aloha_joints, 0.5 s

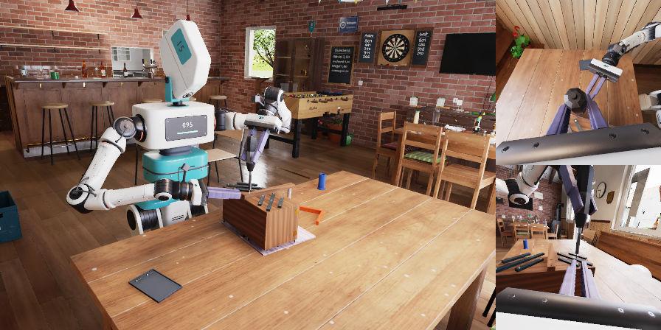R joints 26 43 -39 114 -88 28 -38, 492 -7 987, 42 90 -14, 90 -43 -4, 12. L joints 91 32 -62 91 -79 85 166, 511 33 1121, 15 -55 -82, -97 -26 0, 34. Torso joints 346. Base. Camera 1385 -744 1457, -72 63 -30, 65 76 4
[1.597, 0.560, -1.078, 1.583, -1.385, 1.486, 2.899, 0.27, 0.459, 0.744, -0.689, 1.997, -1.539, 0.491, -0.669, 0.09, 0.346, 0.000, 0.000, 0.000]

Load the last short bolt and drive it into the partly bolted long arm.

[1.569, 0.757, -1.013, 1.843, -1.306, 1.502, 2.983, 0.19, 0.497, 0.979, -0.671, 2.049, -1.499, 0.636, -0.162, 0.08, 0.347, 0.000, 0.000, 0.000]
